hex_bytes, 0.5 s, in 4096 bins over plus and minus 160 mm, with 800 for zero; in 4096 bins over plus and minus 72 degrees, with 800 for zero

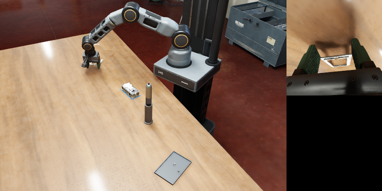R -334 905 1496, 3 98 21, -99 1 11, 65. Base. Camera 934, 0 61 79, 100 0 0

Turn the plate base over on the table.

8467FF8AF8059308031DB800800800
